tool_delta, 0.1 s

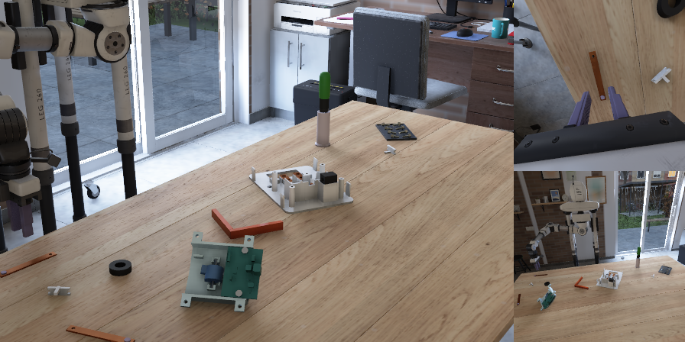R -490 688 1391, 1 100 1, 75 0 -66, 32. Base. Camera 779, 0 37 93, 100 0 0

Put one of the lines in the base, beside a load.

R489498521500499502500 B500500500
